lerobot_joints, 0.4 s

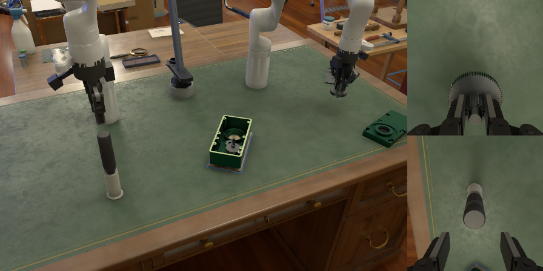R joints -15 16 -7 88 2 75 97, 475 -401 302, 0 0 -100, -100 0 0, 54. L joints 13 29 54 120 -33 47 -30, 380 493 126, 0 1 -100, 100 3 0, 19. Camera 1319 -482 829, -73 32 -60, 40 91 0
{"right_j1.pos": -14.9, "right_j2.pos": 16.4, "right_j3.pos": -7.1, "right_j4.pos": 88.5, "right_j5.pos": 2.4, "right_j6.pos": 75.3, "right_j7.pos": 97.4, "right_grip.pos": 64, "left_j1.pos": 12.5, "left_j2.pos": 29.2, "left_j3.pos": 54.4, "left_j4.pos": 119.7, "left_j5.pos": -32.6, "left_j6.pos": 46.9, "left_j7.pos": -30.1, "left_grip.pos": 23}

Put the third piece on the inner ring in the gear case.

{"right_j1.pos": -15.0, "right_j2.pos": 16.3, "right_j3.pos": -7.1, "right_j4.pos": 88.5, "right_j5.pos": 2.3, "right_j6.pos": 75.3, "right_j7.pos": 97.4, "right_grip.pos": 63, "left_j1.pos": 30.5, "left_j2.pos": 24.9, "left_j3.pos": 55.7, "left_j4.pos": 122.9, "left_j5.pos": -28.9, "left_j6.pos": 46.2, "left_j7.pos": -39.7, "left_grip.pos": 0}
